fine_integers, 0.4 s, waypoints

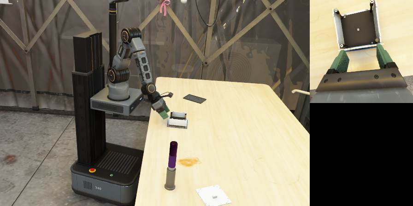R 442 -151 820, 60 10 -79, 18 -98 1, 73. Base. Camera 825 -1710 1613, -26 87 -41, 95 30 5
44234,-15145,81993,-29154,-2702,-9897,7275,0,0,0

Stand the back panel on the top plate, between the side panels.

44450,-14933,81652,-29156,-2706,-9902,6641,-1,0,-1
